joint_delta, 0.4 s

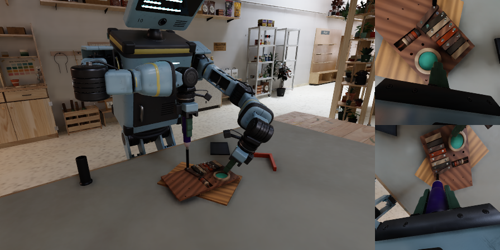R joints 106 20 -92 114 -95 89 14, 378 -33 192, -1 0 -100, 98 -18 -1, 34. L joints 82 14 -76 56 94 -91 -111, 490 75 44, -46 -27 -85, -50 86 0, 0. Torso joints 457. Base. Camera 1022 -445 472, -80 51 -31, 55 83 -3

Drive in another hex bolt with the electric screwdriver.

R503499503499501502499486 L496498496496495505498501 B500500500
